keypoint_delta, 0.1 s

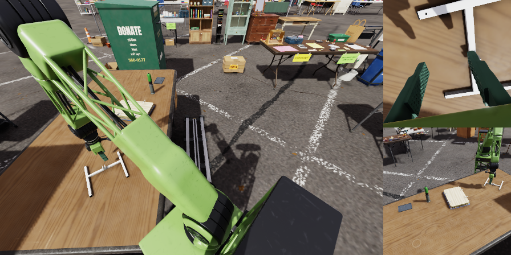R -522 729 494, 0 100 0, 60 0 -80, 60. Base. Camera 790, 0 71 71, 100 0 0

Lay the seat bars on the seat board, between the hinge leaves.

R500500501 B468529482
